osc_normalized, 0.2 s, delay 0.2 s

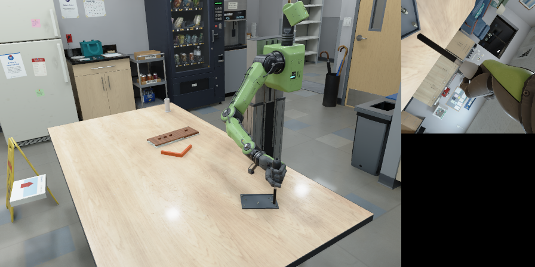R 598 -569 157, 70 -71 -4, 71 70 -2, 0, tips 35 64 102, 20 38 68, 5 37 67, -9 34 62. Base. Camera 1299 -1264 778, -80 45 -40, 50 86 -4

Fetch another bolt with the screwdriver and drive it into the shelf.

[-0.002, -0.002, 0.087, 0.000, 0.000, 0.000, 1.00, 0.000, 0.000, 0.000, 0.000, 0.000, 0.000, 0.000, 0.000, 0.000, 0.000, 0.000, 0.000, 0.000, 0.000, 0.000]
